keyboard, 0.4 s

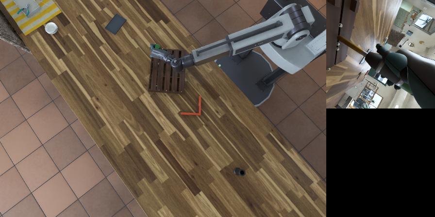R -64 1270 688, -10 26 96, -98 11 -13, 0, tips 64 97 78, 21 43 87, 5 34 82, -11 34 77, -28 41 73. Base. Camera 1434, -2 98 21, 100 2 0

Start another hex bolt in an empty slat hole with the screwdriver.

> r13
